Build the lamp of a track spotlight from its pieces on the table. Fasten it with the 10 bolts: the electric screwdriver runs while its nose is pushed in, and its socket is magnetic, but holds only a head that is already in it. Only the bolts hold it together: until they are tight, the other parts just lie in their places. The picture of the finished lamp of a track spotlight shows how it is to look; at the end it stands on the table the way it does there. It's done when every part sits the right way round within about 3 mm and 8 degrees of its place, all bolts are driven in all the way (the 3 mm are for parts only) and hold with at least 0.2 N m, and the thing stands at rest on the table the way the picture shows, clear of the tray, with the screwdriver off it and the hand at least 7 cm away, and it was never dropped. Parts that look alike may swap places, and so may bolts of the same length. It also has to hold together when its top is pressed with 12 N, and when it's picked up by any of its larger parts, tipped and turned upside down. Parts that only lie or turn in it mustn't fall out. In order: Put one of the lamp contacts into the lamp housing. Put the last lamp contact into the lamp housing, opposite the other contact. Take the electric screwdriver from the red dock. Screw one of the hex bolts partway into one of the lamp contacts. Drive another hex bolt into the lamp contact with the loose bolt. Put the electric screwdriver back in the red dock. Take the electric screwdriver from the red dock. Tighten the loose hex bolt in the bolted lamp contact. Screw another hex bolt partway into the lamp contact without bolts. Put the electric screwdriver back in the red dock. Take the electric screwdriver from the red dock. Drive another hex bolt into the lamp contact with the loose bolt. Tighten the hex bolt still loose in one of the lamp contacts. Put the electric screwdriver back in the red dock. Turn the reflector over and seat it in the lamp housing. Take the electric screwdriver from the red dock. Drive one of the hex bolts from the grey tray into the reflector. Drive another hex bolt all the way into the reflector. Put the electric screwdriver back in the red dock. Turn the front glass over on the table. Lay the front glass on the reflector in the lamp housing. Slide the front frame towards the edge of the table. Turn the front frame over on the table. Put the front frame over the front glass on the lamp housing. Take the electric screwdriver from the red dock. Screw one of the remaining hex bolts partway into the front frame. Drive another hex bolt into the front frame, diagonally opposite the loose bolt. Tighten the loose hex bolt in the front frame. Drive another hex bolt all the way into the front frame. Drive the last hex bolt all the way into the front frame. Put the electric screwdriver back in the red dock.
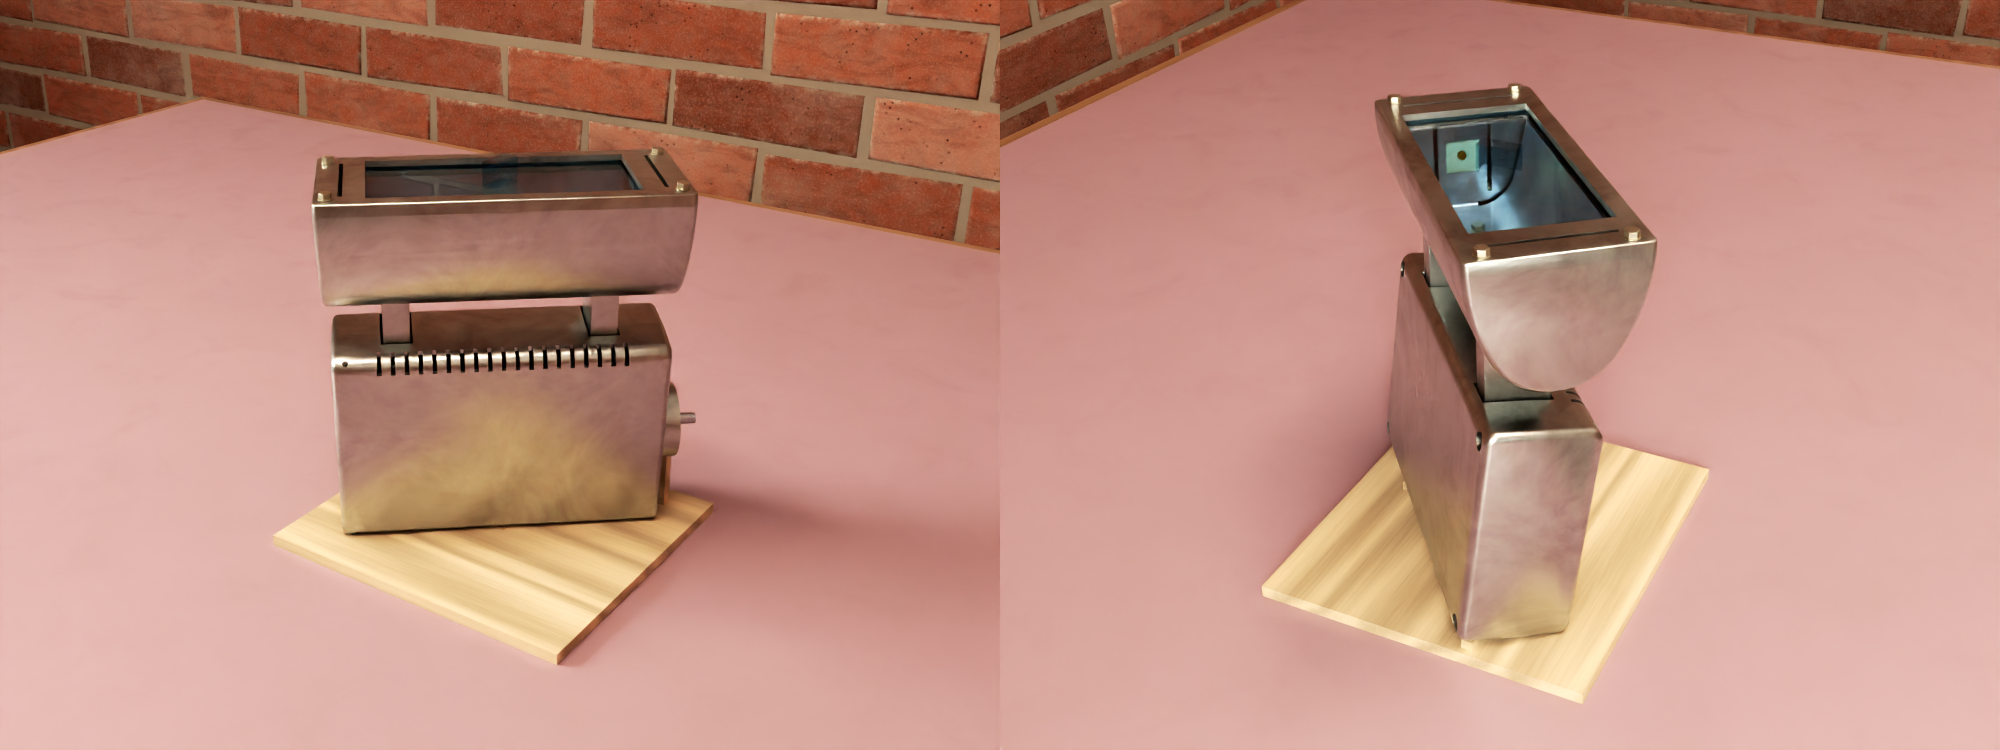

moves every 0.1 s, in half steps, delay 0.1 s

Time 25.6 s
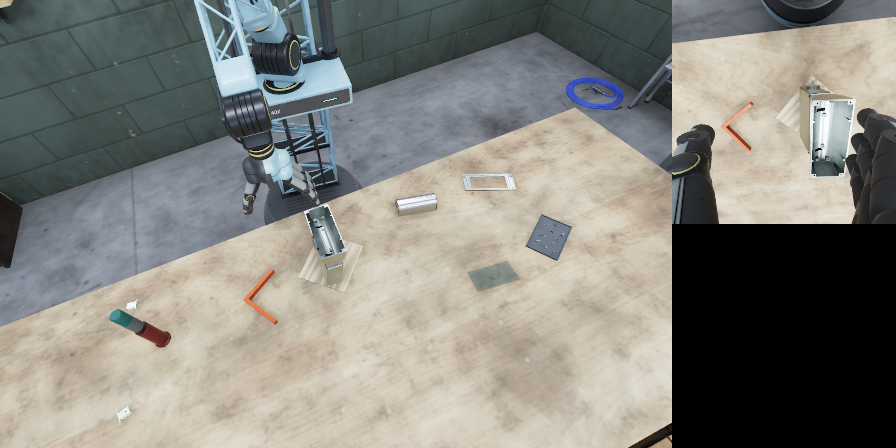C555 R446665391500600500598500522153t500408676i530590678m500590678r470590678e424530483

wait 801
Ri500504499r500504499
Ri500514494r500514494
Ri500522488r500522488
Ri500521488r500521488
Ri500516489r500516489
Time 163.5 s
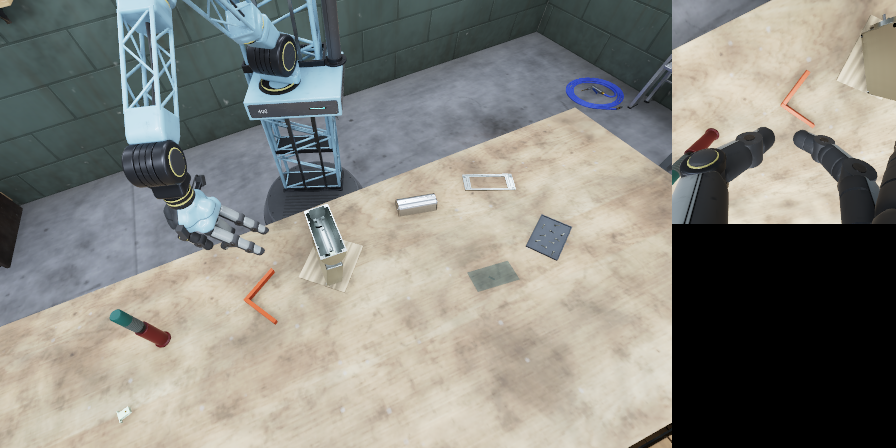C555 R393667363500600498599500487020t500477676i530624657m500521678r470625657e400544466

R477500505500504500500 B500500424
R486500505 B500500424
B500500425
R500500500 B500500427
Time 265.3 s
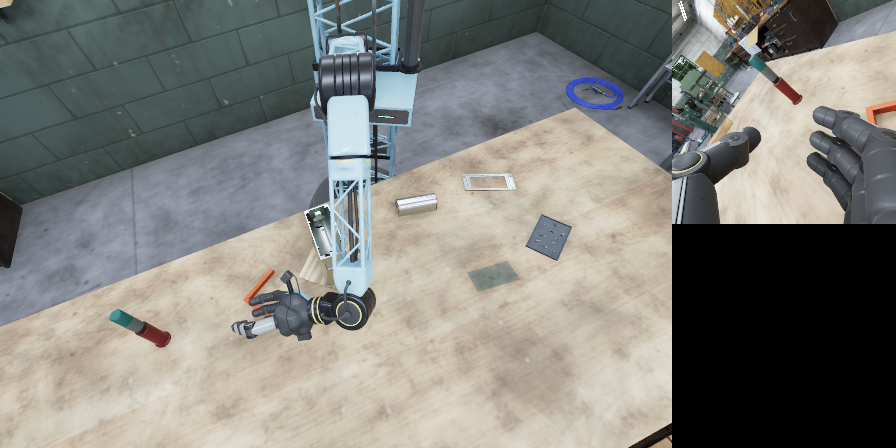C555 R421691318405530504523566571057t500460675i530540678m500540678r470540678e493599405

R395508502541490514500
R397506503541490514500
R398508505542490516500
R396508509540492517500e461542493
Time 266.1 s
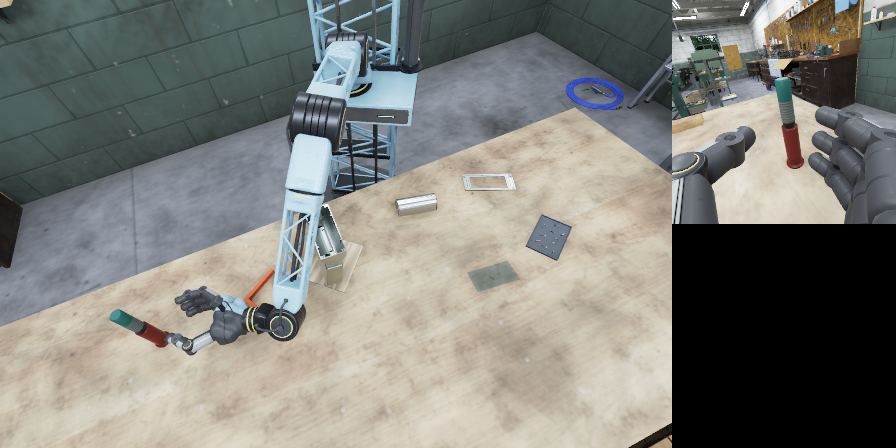C555 R376693320400505504505514599064t500455676i530543678m500543678r470542678e476617401

R428512507520496506500t500504500i500498500m500498500r500498500e460532501
R442510505513496505500t500508499i500496500m500496500r500495500
R453510503508498503500t500513498i500493499m500493499r500493499
R469506502t500508498i500495499m500495499
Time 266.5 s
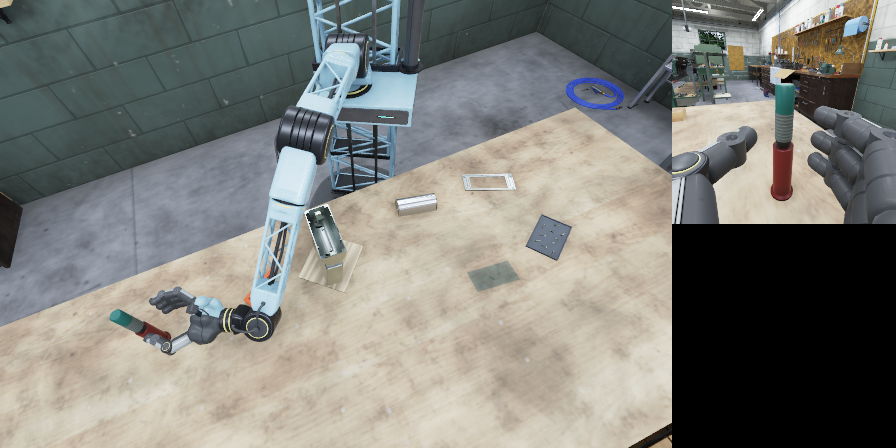C555 R362696321400500503503501600057t500460676i530540678m500540678r470539678e469624401

R482506501t500496501i500501500m500501500r500501500
R489504500
Rm500503501
R499500501
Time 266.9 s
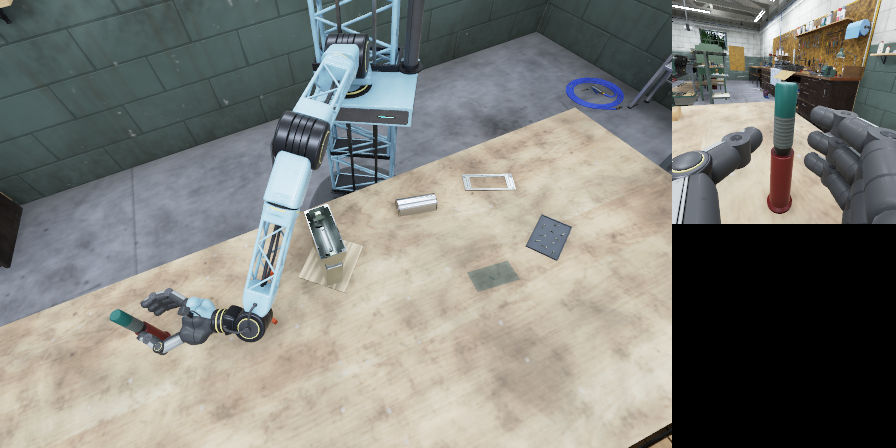C555 R358697321400500503503500600056t500460676i530539678m500539678r470538678e467626401

Rt500499500r500501500
hold
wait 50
R497500500
R492500500
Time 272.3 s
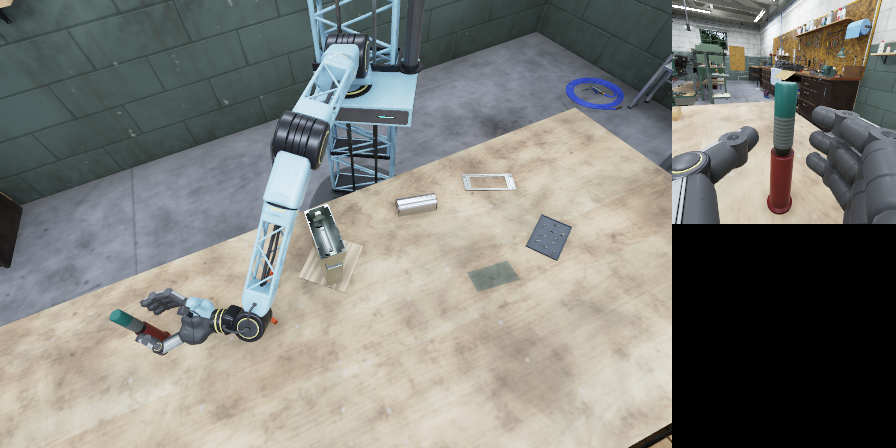C555 R358697322400500502502500600058t500459676i530539678m500540678r470539678e467626402

R482500501t500502500m500499500
R472500502t500505499i500498500m500498500r500498500
R465500503t500509498i500496499m500495499r500496499
R460502501t500514497i500493499m500492499r500492499
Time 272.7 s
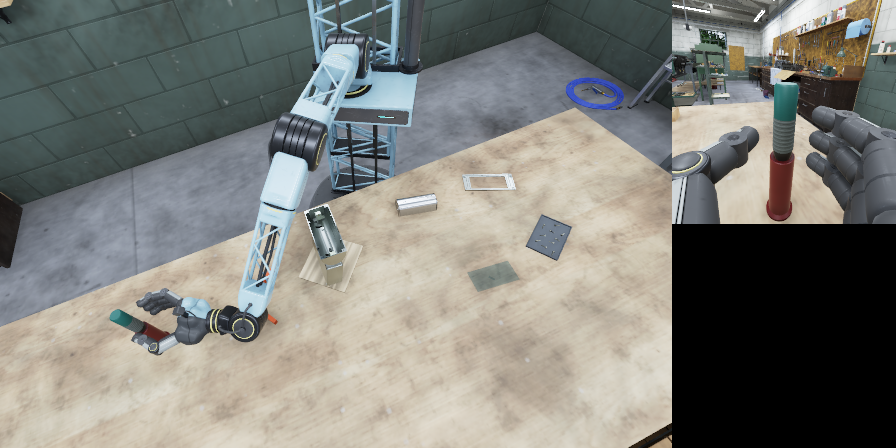C555 R353697322400500503503500600055t500461676i530539678m500539678r470538678e464628402

R462502503501498499500t500516497i500491499m500491499r500491499
R467502503t500513497i500492499m500492499r500491499
R480498502t500493502i500500501m500501501r500501501
R489500500t500488503
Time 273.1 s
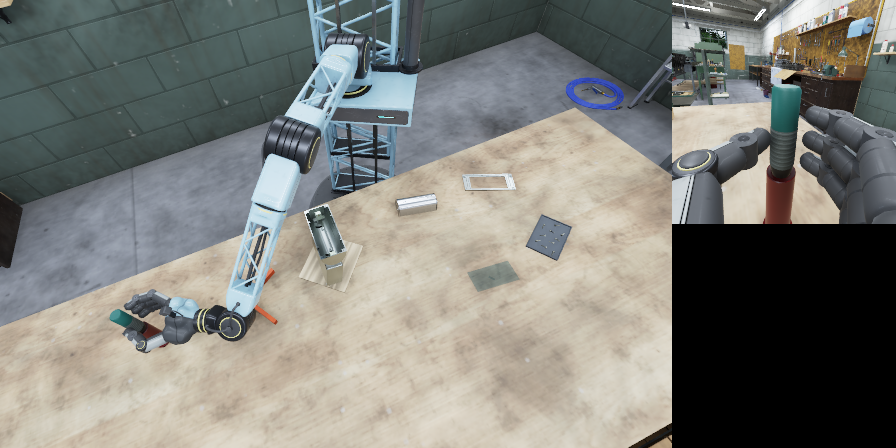C555 R345697322400501502502499600031t500476673i530530677m500529677r470529677e460630403

Rt500486503
Rt500494501
R500500500t500499500
Rt500501500
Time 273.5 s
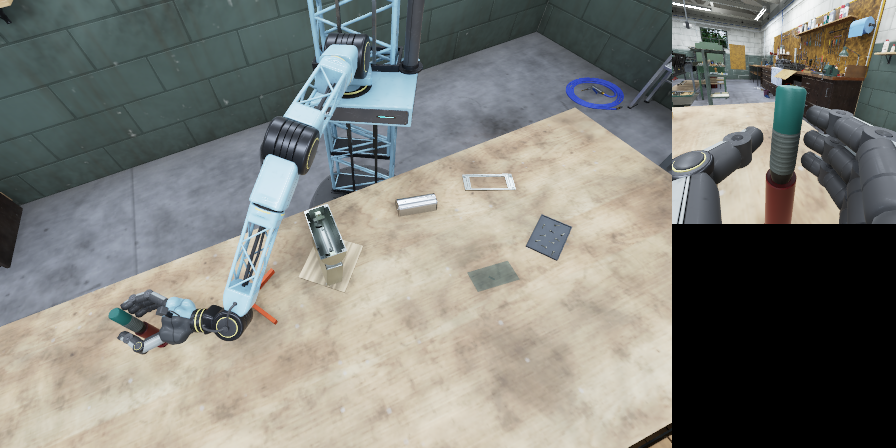C555 R344698322400501502502499600047t500463676i530533678m500533678r470533678e460630403

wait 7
Ri500499500m500499500r500499500
Rt500504500i500496500m500495500r500496500
Rt500508500i500493500m500492500r500492500
Rt500511500i500490500m500489500r500489500
Rt500511500i500489500m500489500r500488500
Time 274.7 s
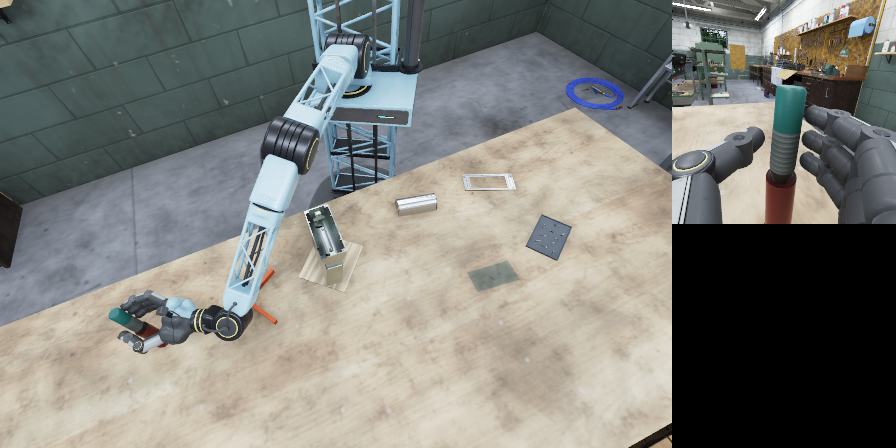C555 R344698322400501502502499600036t500468676i530529678m500528678r470528678e460630403

Rt500510500i500495500m500494500r500495500
Rt500502499i500499499m500498499r500499499
Rt500512495i500495497m500494497r500494497
Rt500520491i500489496m500488495r500489496
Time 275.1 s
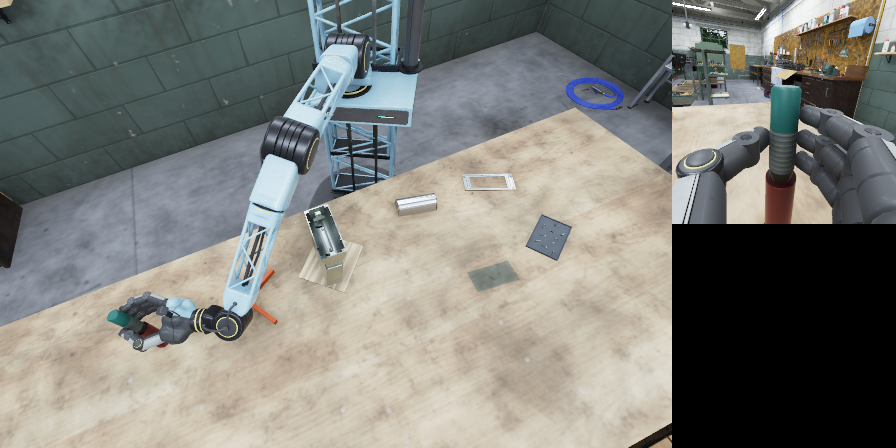C555 R344698322400501502502499600029t500473676i530525678m500524679r470524678e460630403

Rt500524490i500487496m500486495r500486496
hold
Rm500486496
Rm500486495
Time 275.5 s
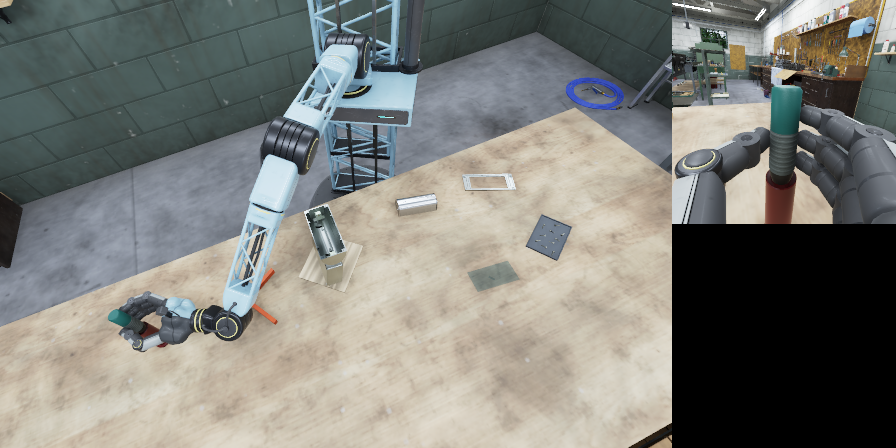C555 R344698322400500502502499600026t500474675i530524677m500523678r470523678e460630403

hold
Rr500487495
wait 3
Rr500487496
hold
hold
R500498500
R500496500
R501490501
R503478500
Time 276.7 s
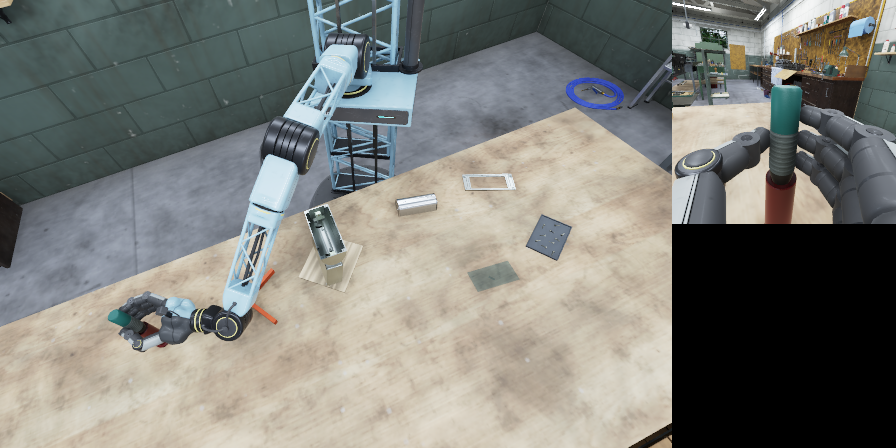C555 R344697322400501502502499600026t500474675i530524677m500523678r470523678e460629403

R501466499e496470504
R500452500
R497440503
R500430500
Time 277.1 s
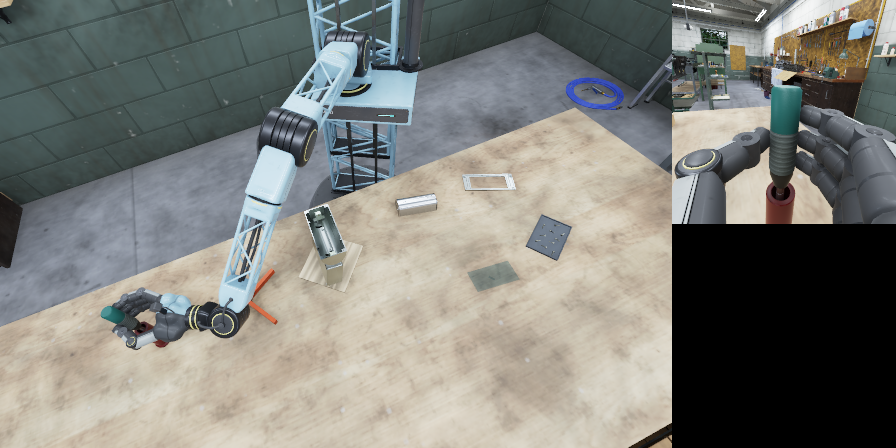C555 R344688322400501502502499600026t500474675i530524678m500523678r470523678e460621404

R501422499
R500420500
R501424501
R501436501e500458514
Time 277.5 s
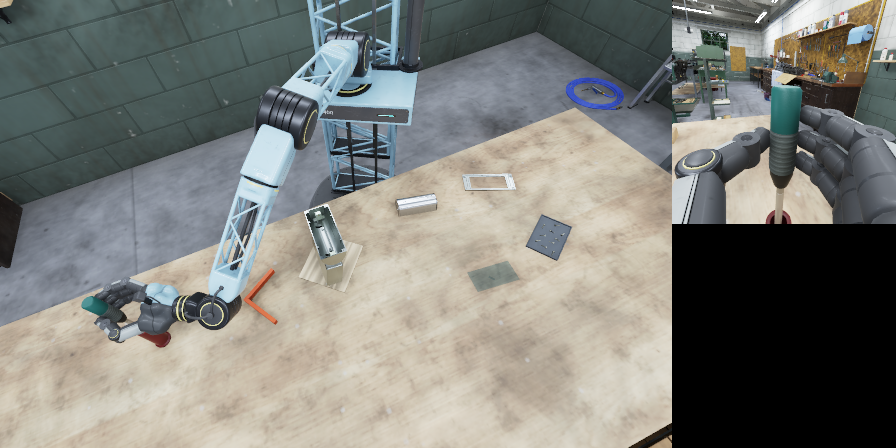C555 R344671322400501502502499600026t500474675i530524678m500523678r470523678e462609406

R500448500
R499464501
R500474500
R501490501
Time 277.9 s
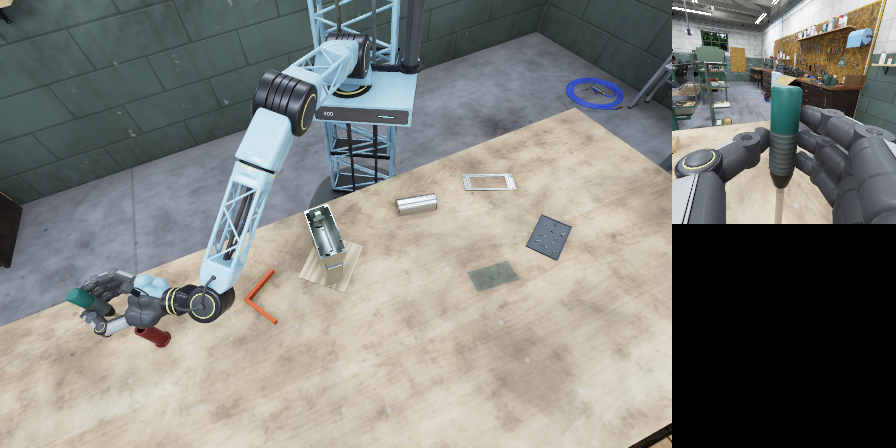C555 R344663322400501502502499600026t500474675i530524678m500523678r470523678e462604408

hold
hold
hold
R500498500
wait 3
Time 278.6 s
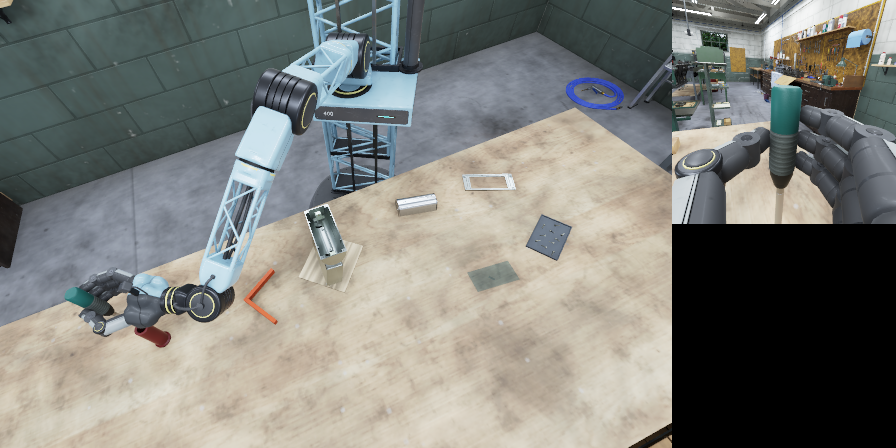C555 R344663322400501502502499600026t500474675i530524678m500523678r470523678e462604408

hold
hold
hold
hold
hold
hold
hold
hold
hold
hold
hold
hold
hold
hold
hold
hold
hold
hold
hold
hold
hold
hold
hold
hold
hold
hold
hold
Rr500486495
hold
hold
Rm500486496
hold
hold
hold
hold
hold
hold
hold
hold
hold
hold
hold
hold
hold
hold
hold
hold
Rm500486495
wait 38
R504498499
R513500496499500499500
R526502492500500497500
R539502489500500497500
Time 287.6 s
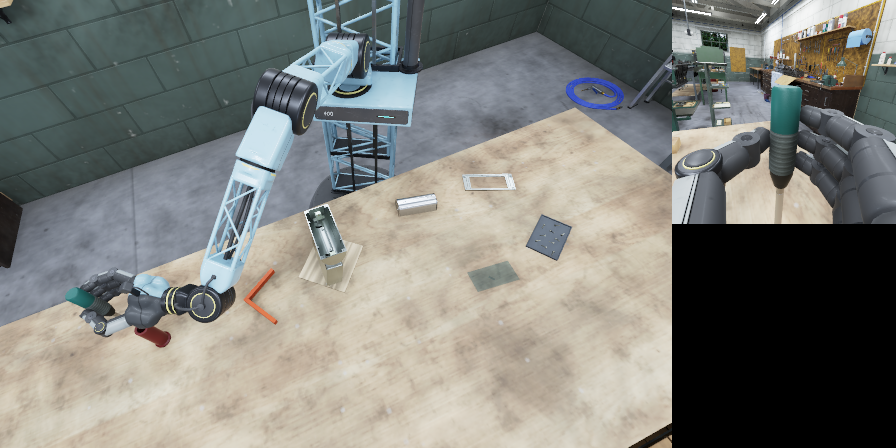C555 R346663322400501502502500600026t500474675i530524678m500523678r470523678e464603408

R554504482500500494500
R567508478499502493500
R582510476500502492500
R592512472500500492500e534490496
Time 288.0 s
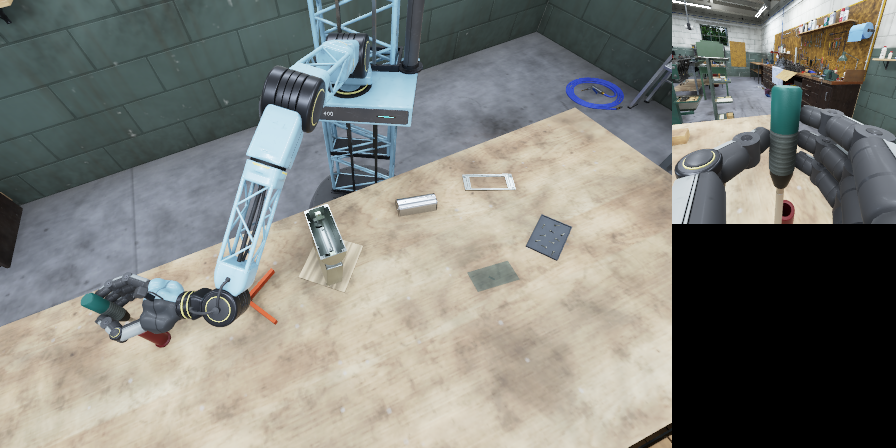C555 R359665317400506502502500600026t500474675i530524678m500523678r470523678e470602407

R597508472499500490500
R599510474499502490500
R600512475499502490500
R601514477499500490500
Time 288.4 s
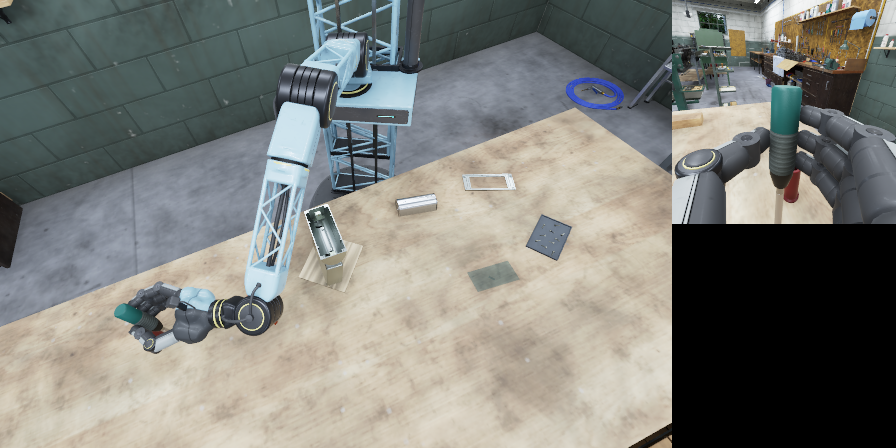C555 R380668311401513502502500600026t500474675i530524678m500523678r470523678e479600406

R600510481500500489500e535494497
R602510484502500490500
R602510487499500490500
R604512488499502490500
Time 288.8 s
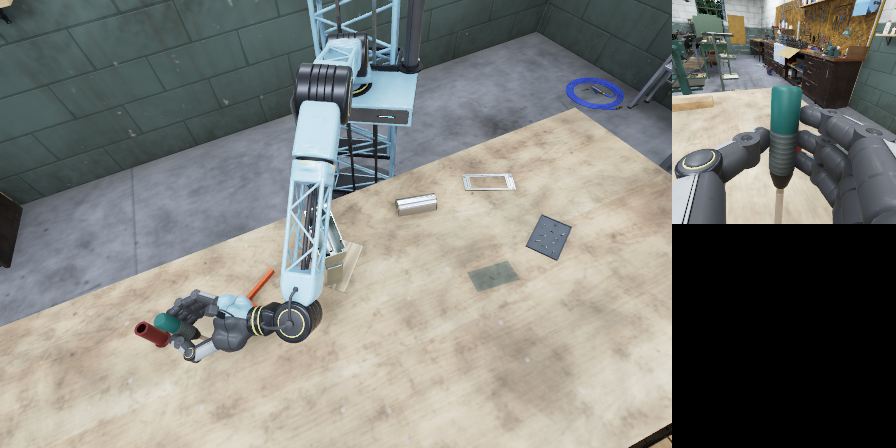C555 R402671307402520502502500600026t500474675i530524678m500523678r470523678e488599405

R602512489499502490500
R602514492500500489500e533498500
R602510495500500489500
R600510499499502490500
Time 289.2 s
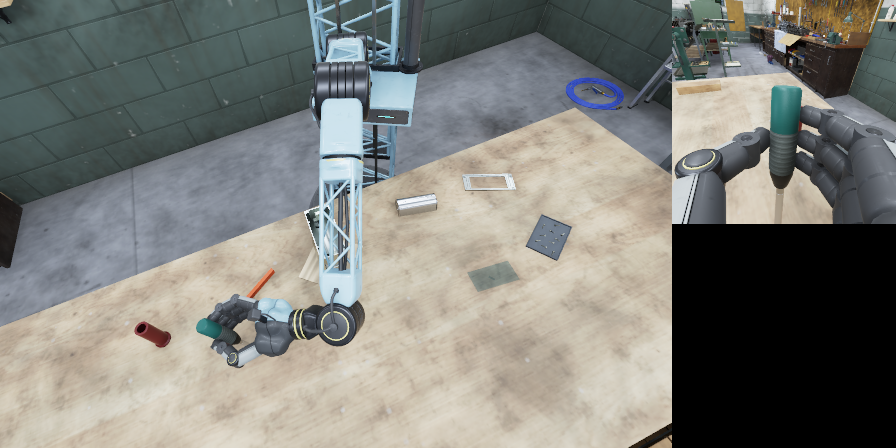C555 R425674305404528502502500600026t500474675i530524678m500523678r470523678e496598405

R603512499499502490500
R603514499500500489500
R602512504500500489500
R600512508500500489500e531498501
